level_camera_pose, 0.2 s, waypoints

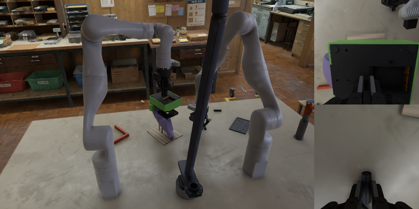R 225 782 1090, 0 100 -1, -72 0 69, 13. L 21 539 1066, 0 100 0, 60 0 -80, 7. Camera 813, -2 50 87, 100 3 0
R556696523500600499428500569013 L505635517500600500560500420007

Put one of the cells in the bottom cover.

R556692523500600500427500569007 L505635517499600501560501420018
